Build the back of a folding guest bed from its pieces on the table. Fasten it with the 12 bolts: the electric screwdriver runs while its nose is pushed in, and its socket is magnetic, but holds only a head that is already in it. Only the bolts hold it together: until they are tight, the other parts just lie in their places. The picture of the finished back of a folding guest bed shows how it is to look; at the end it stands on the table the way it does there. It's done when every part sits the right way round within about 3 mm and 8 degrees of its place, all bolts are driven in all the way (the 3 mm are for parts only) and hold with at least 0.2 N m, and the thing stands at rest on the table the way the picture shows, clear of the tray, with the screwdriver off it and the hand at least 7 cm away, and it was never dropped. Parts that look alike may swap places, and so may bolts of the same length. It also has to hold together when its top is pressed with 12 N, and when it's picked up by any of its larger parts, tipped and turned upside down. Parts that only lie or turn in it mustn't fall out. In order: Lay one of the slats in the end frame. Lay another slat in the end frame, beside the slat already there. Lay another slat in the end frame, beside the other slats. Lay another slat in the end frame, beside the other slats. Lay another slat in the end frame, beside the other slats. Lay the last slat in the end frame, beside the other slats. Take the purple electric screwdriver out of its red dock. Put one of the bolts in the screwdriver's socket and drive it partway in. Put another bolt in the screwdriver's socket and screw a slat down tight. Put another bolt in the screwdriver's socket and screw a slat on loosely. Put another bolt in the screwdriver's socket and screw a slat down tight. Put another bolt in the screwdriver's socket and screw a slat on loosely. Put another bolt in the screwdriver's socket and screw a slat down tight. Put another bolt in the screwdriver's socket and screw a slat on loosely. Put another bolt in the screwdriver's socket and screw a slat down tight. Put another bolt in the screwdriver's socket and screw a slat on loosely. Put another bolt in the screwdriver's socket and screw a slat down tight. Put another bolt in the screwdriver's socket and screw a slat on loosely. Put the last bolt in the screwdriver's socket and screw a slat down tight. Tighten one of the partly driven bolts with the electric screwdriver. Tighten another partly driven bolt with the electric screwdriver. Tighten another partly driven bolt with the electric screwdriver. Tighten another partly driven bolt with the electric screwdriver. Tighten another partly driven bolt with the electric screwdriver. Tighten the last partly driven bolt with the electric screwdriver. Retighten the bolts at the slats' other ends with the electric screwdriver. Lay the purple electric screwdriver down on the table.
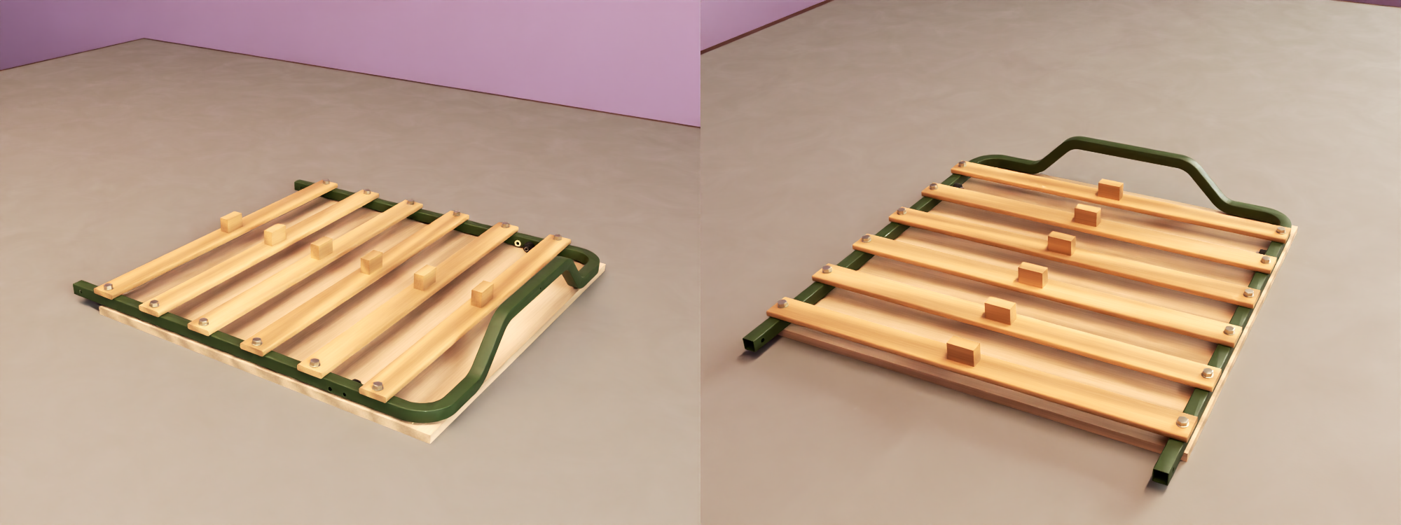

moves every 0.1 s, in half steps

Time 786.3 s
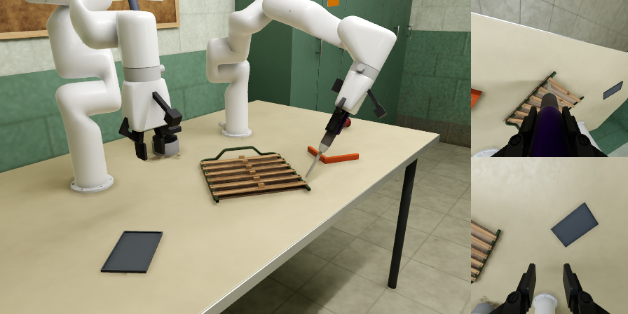C522 R450578456501600500432500426040e383489534 L568585514457589486454465418036e515512590

L500488503
L500494503
hold
hold
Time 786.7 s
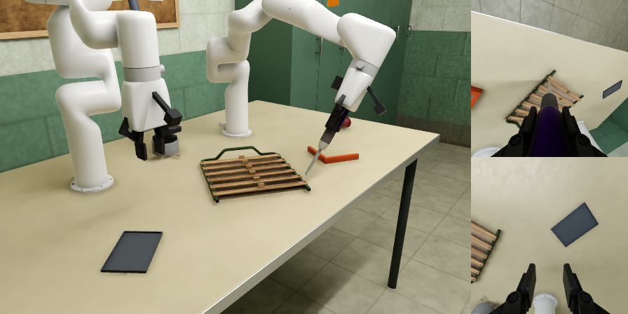C522 R450578456501600500432500426040e383489534 L568584515457589486454465418036e515512591

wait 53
L494494499
L488490497
L467486490
L446486486499500498500e462480509
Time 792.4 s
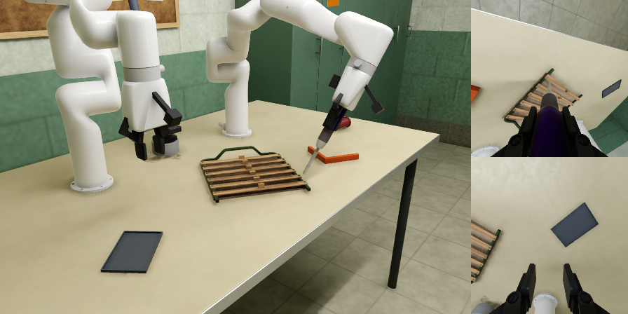C522 R450578456501600500432500426040e383489534 L566583514457589486454465418036e513510592

L422486477499500496500
L406490474501500494500
L398492473502500493500
L399494474504500492500
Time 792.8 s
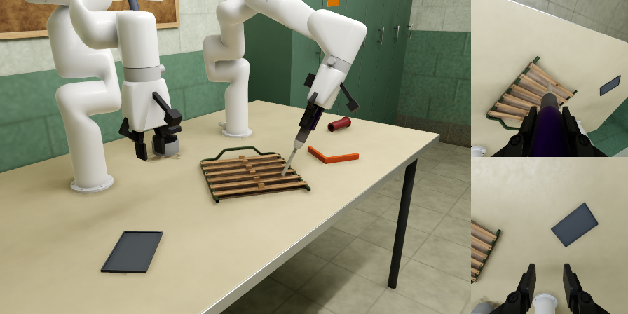C522 R450578456501600500432500426040e383489534 L546581509461591486453467418036e502504596

L398492473504500489500
L395494473503502488500
L395494473503502485500e452488522
L394496474505500484500
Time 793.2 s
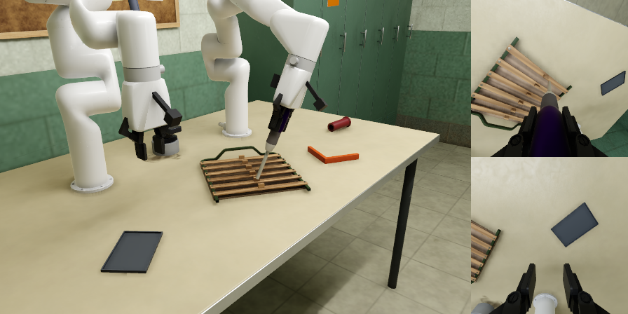C522 R450578456501600500432500426040e383489534 L524580504469594488450474417036e493500602

L392496472505500481500
L398498473506500478500
L397496471504500476500
L398500476506500475500
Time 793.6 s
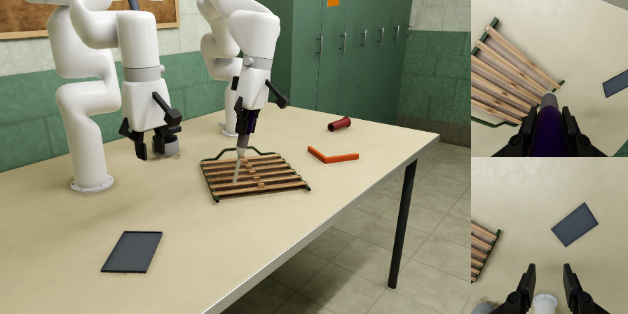C522 R450578456501600500432500426040e383489534 L502580498484598492447485416036e483501604

L407498478506500475500e447522490
L417496478506500478500
L439494484505500484500
L463496488504500489500
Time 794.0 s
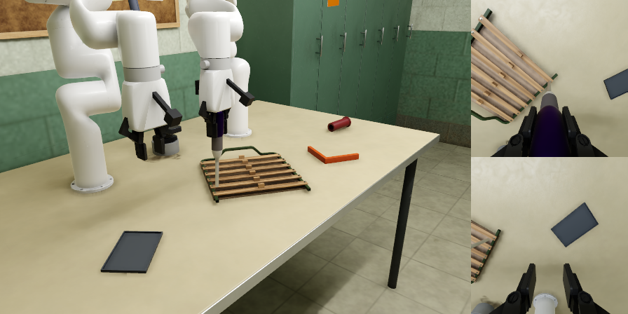C522 R450578456501600500432500426040e383489534 L486579495499600495446496416036e474505602

L482496496
hold
hold
L500498500500500500500
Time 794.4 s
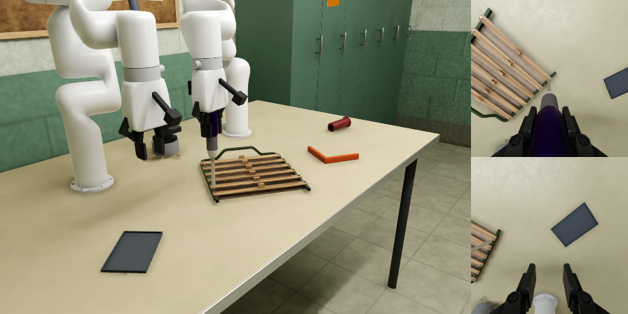C522 R450578456501600500432500426040e383489534 L482579494503600497446499416036e473506601

hold
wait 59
L502502499
L503508498
L506514498
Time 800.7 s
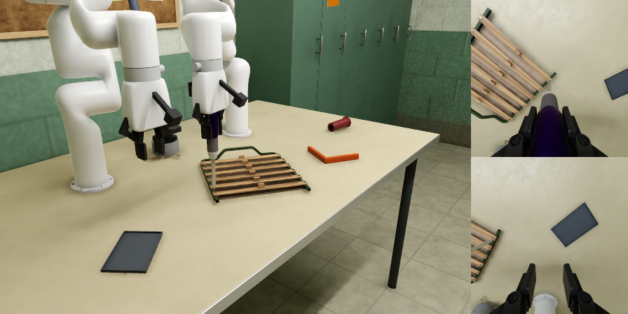C522 R450578456501600500432500426040e383489534 L482580494503600497446499416036e472507601

L506516498
L504512499499500498500
L502508499
L499504498
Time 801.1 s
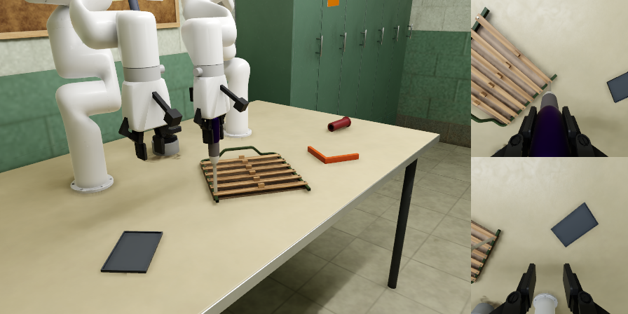C522 R450578456501600500432500426040e383489534 L483583493503600497446499416036e472507600

L500502500
hold
hold
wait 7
L497500500
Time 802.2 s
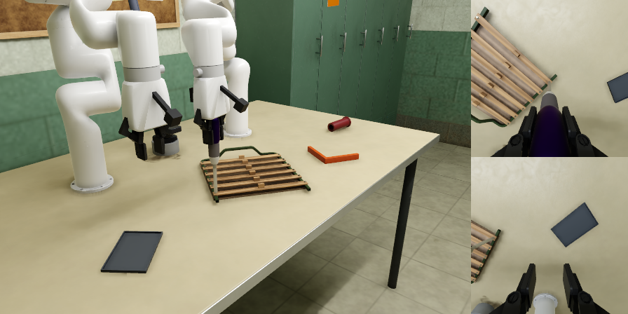C522 R450578456501600500432500426040e383489534 L483583493503600496446499416036e472507600

L494502502
hold
hold
hold
L500504500
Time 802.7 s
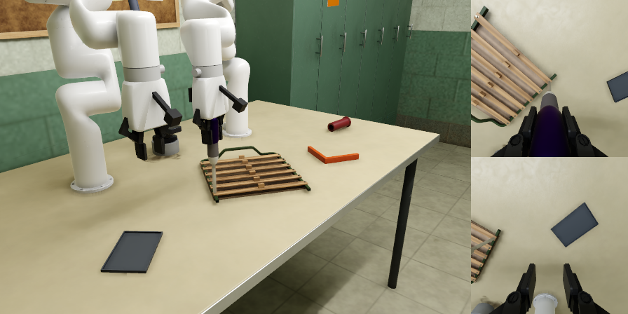C522 R450578456501600500432500426040e383489534 L482583494503600496446499416036e472507601

L500510500
L498516501
L498516501
hold
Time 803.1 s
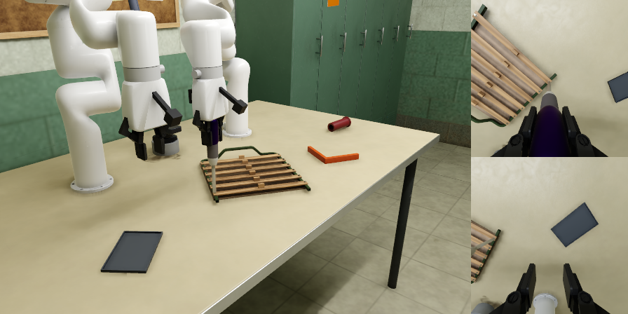C522 R450578456501600500432500426040e383489534 L482584494503600497446499416036e472507600

L501514502
L498514501
hold
hold
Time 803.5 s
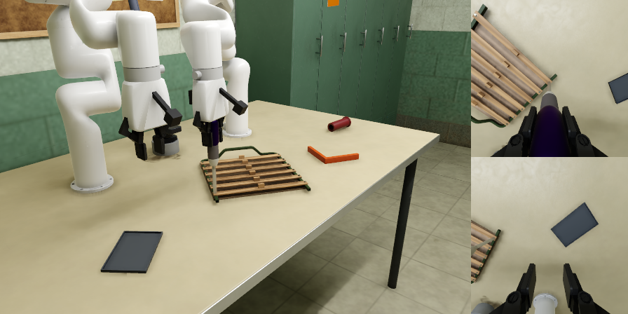C522 R450578456501600500432500426040e383489534 L482585493503600497446499416036e472507600

hold
hold
L498502501
L498494501
L498502501
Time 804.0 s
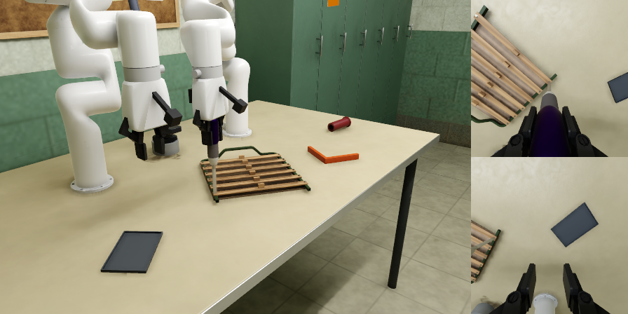C522 R450578456501600500432500426040e383489534 L482584494504600496446499416036e472507601

L500518500
L500520500
hold
hold
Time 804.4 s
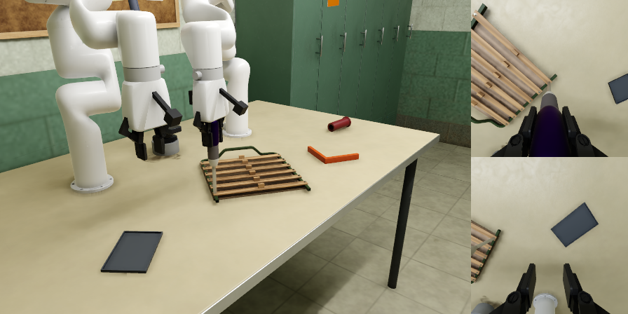C522 R450578456501600500432500426040e383489534 L482585493503600497447499416036e472507600

hold
hold
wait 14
L500512503
L500510503
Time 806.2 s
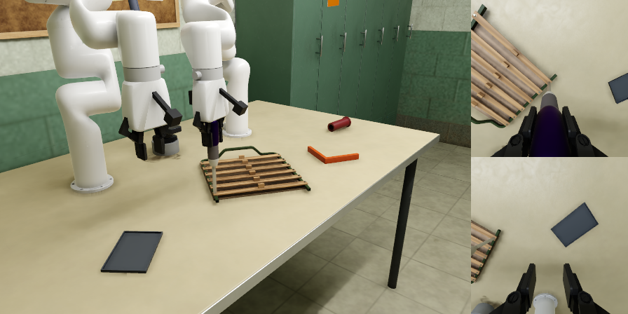C522 R450578456501600500432500426040e383489534 L482585493503600497446499416036e472507600

L500508503
L500502503
L499500506494500499500
L498498517488500497500
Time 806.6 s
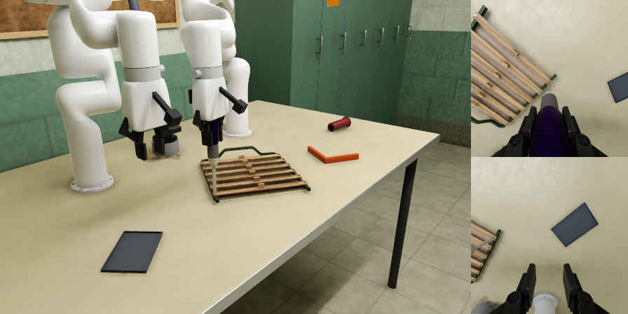C522 R450578456501600500432500426040e383489534 L482584494504600495446498416036e472506602

L495498526481500495500e495464559
L495500536472500494500
L494504545467500493500
L491508550465500491500
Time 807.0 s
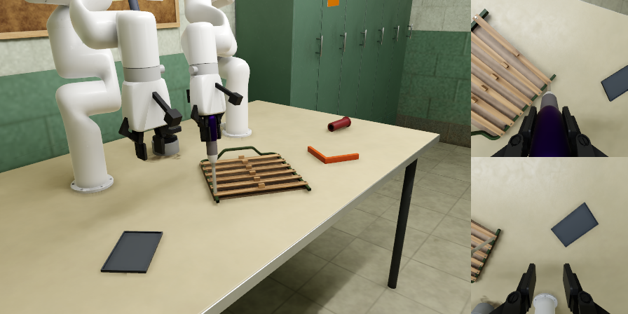C522 R450578456501600500432500426040e383489534 L481585502509596475445483418036e474497618

L487512548468500492500
L483512543474500495500e522480554
L485510537479500496500
L484502525489502499500
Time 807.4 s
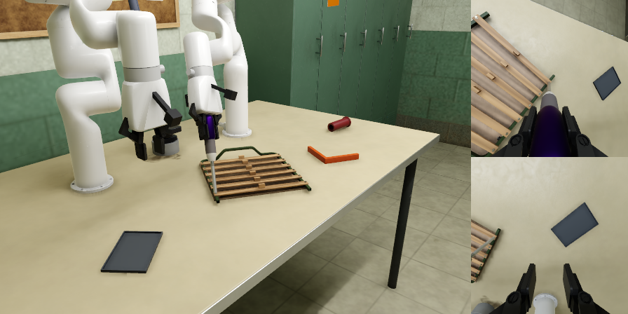C522 R450578456501600500432500426040e383489534 L478588511514588454444468423036e478492631

L488494517494502499500
L495486509
L490486510e501498514
L493490508
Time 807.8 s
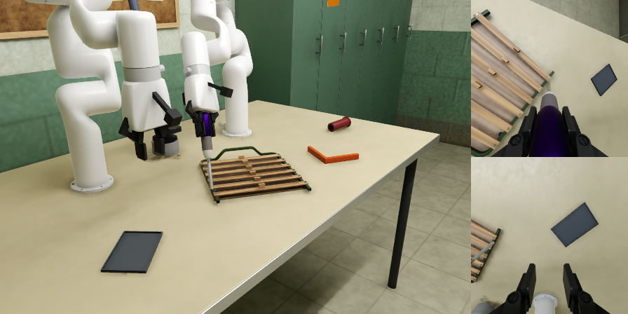C522 R450578456501600500432500426040e383489534 L476587514513587452443467425036e478491635

L496492505
hold
hold
hold
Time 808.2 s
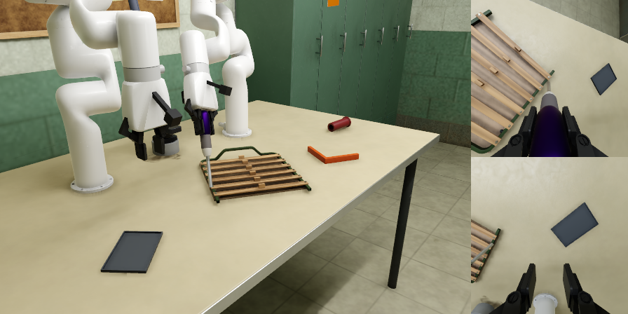C522 R450578456501600500432500426040e383489534 L476585515513587452443467425036e478491636

L500498500
hold
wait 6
L502492496
L504486492503500500500
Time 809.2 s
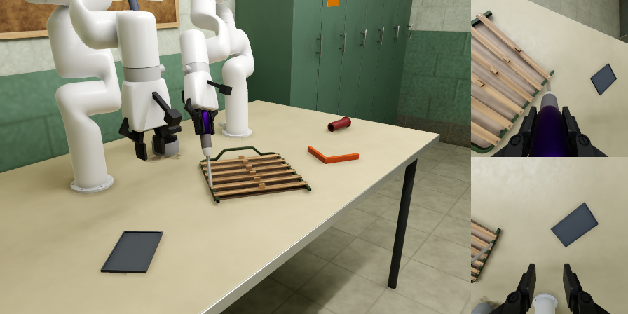C522 R450578456501600500432500426040e383489534 L476585515513587452443467425036e478491637

L507482482515500503500
L512478473528498506500
L519470465540498509500e498512436
L515470463548500513500
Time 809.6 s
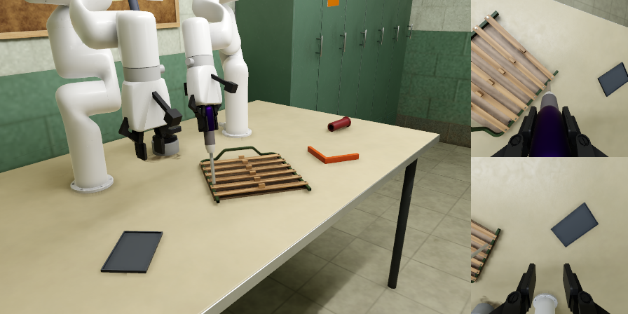C522 R450578456501600500432500426040e383489534 L479580509510596474445483418036e481492628

L505484474547502514500
L507494482534500511500
L503498490519500505500
hold
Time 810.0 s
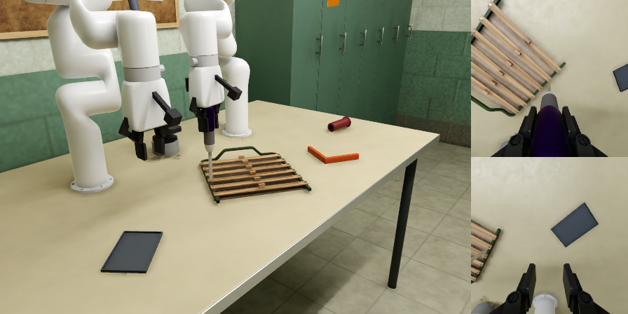C522 R450578456501600500432500426040e383489534 L479579505504600496445498416036e473499613

hold
hold
hold
hold
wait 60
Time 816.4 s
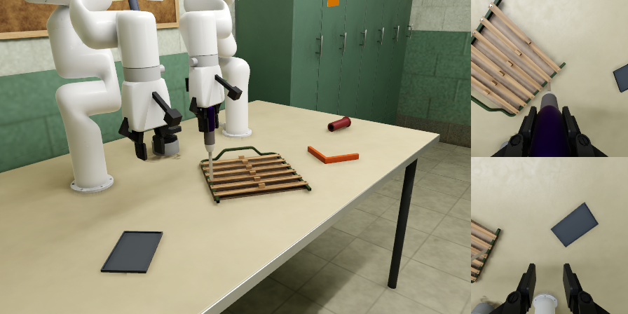C522 R450578456501600500432500426040e383489534 L479579505504600495446498416036e473499613

L502504499
L502510499
L504516499
L505516496
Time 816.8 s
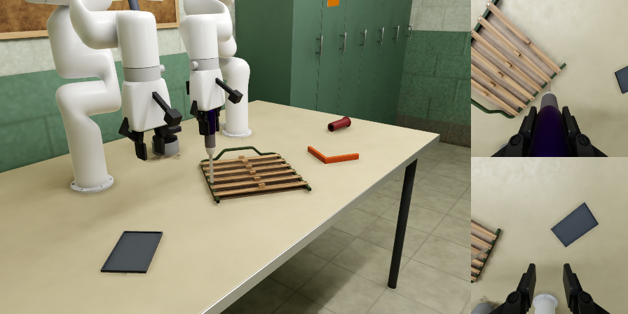C522 R450578456501600500432500426040e383489534 L480581505504600495446498416036e472500612

L503514498
L499510498
hold
L500502500
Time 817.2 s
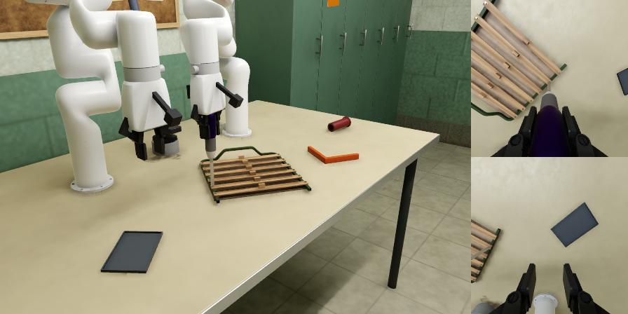C522 R450578456501600500432500426040e383489534 L480584504504600495446498416036e472501611

hold
hold
hold
hold
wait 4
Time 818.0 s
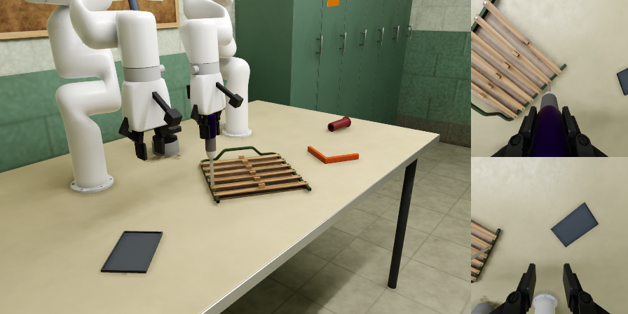C522 R450578456501600500432500426040e383489534 L480584504504600495446498416036e472501611

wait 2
L500502500
L500510500
L503516500
L501514502
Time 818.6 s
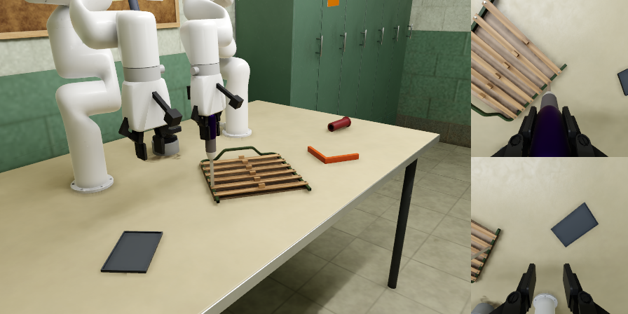C522 R450578456501600500432500426040e383489534 L480584504504600495446498416036e472501611

hold
L500510500
L500512500
hold
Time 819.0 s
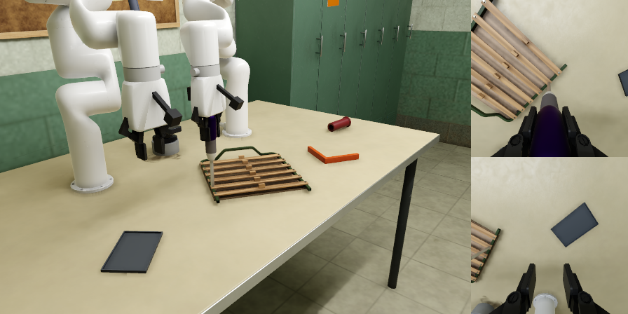C522 R450578456501600500432500426040e383489534 L480585504504600496446498416036e471501610

hold
hold
L498508501
L498500501
L498496501
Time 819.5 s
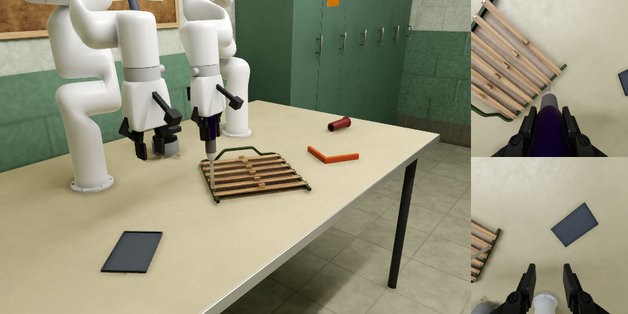C522 R450578456501600500432500426040e383489534 L480585504504600496446498416036e472501611

L500508500
L500518500
L500518500
hold
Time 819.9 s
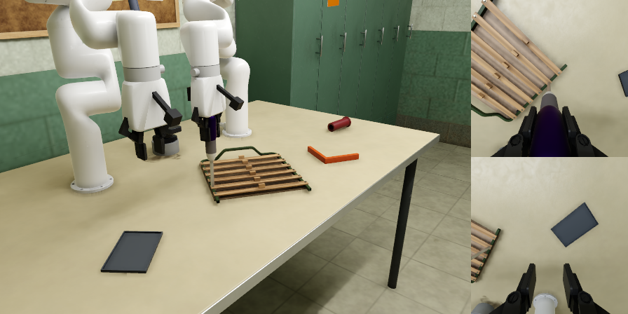C522 R450578456501600500432500426040e383489534 L480585504504600496447498415036e472501610

hold
hold
hold
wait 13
L500510503
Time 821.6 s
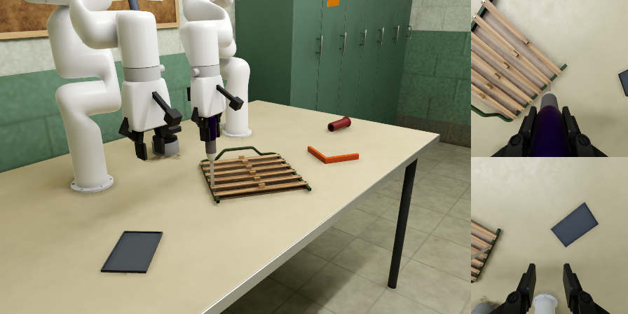C522 R450578456501600500432500426040e383489534 L480585504504600496446499416036e472501610

L500508503
L498504504
L498500507497500500500
L495500516489500499500
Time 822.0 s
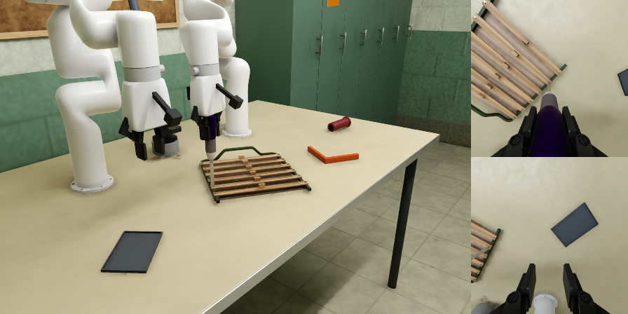C522 R450578456501600500432500426040e383489534 L480584505504600494446498416036e472500612

L495500526482500496500
L494500538474500492500e535460574
L491502547468500492500
L488506547468500495500e575464574
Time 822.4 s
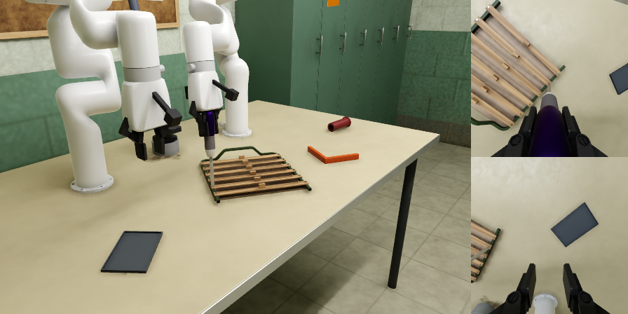C522 R450578456501600500432500426040e383489534 L479584512510596475445485418036e480492627

L485520542475500497500
L481518540479502496500
L481514540479502496500
L490512533480502498500
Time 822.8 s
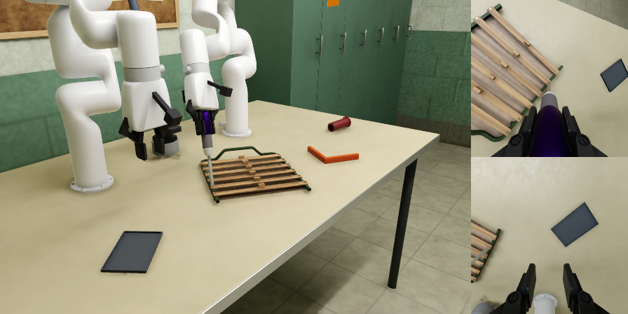C522 R450578456501600500432500426040e383489534 L476587520514589457444471422036e479491640

L494504525486500498500
L492494516493500498500
L495488509e479508522
L492488509e472512522
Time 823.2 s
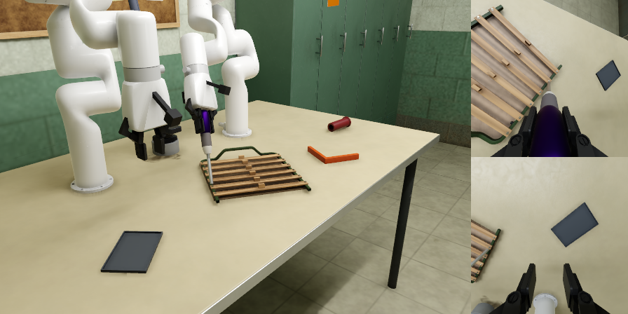C522 R450578456501600500432500426040e383489534 L475587525514586451444466425036e474493646

L491490507e470514520
L493494508e475512517
L496496505
hold
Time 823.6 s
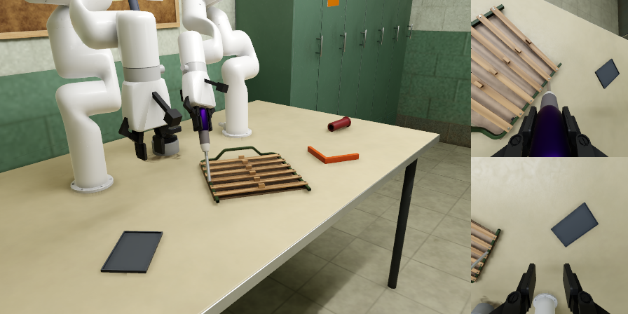C522 R450578456501600500432500426040e383489534 L473586526514586450443466425036e469495650

L500498500
hold
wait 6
L500496500
L500488497504500502500
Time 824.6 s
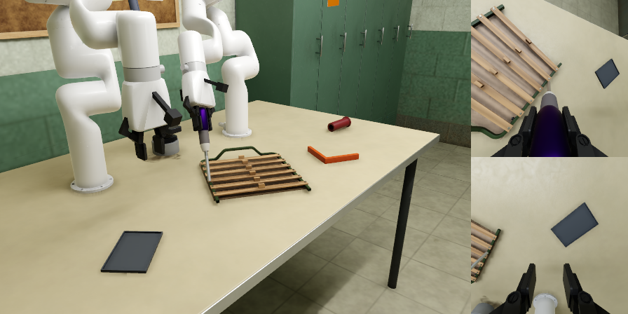C522 R450578456501600500432500426040e383489534 L473586526515586451443466425036e469495650

L504476492512500503500e497500492
L507464482526500508500e499498473
L507462477536500510500
L510470474537500509500
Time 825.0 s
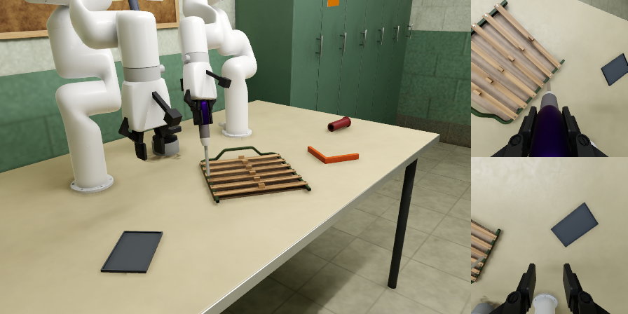C522 R450578456501600500432500426040e383489534 L475579522510595469445479419036e471494644

L512484476536500507500
L512484473532500508500e543496418
L512486473526500510500
L504502479522500508500
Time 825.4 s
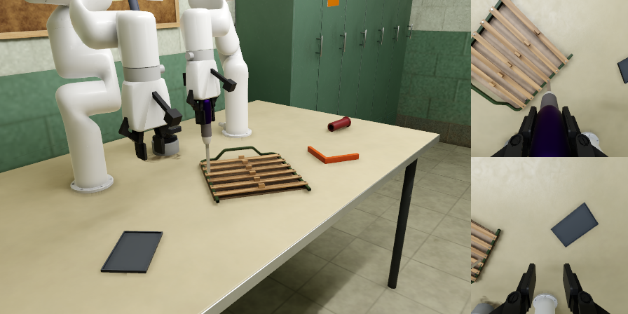C522 R450578456501600500432500426040e383489534 L476577518505599490445494416036e478493628

L505508486
L502504493504500502500
L503498498
hold
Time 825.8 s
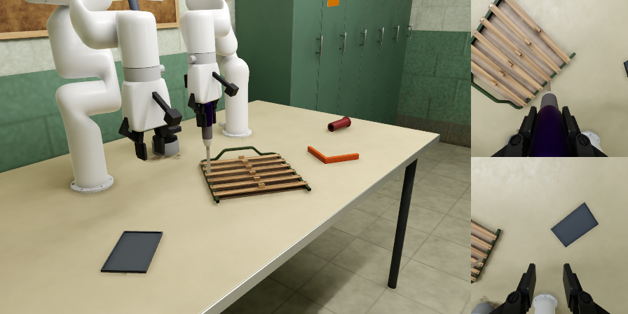C522 R450578456501600500432500426040e383489534 L477579516503600496446498416036e474495622

hold
hold
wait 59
L500500500
L502506499
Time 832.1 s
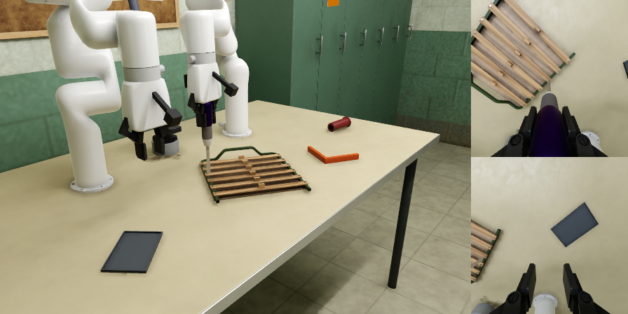C522 R450578456501600500432500426040e383489534 L477579516503600496446498416036e474495623

L502512499
L503516500
L503516500
L503514500
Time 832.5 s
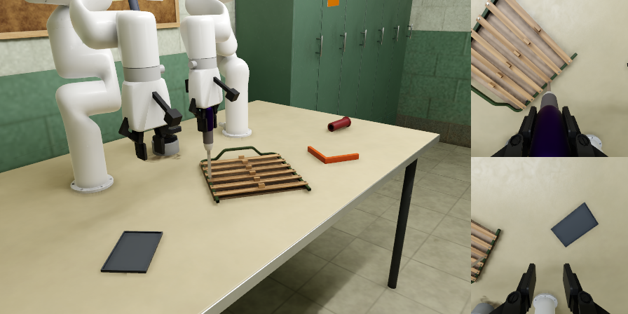C522 R450578456501600500432500426040e383489534 L478582516503600496446498416036e473496622

L500510500
L500506500
hold
L500502500
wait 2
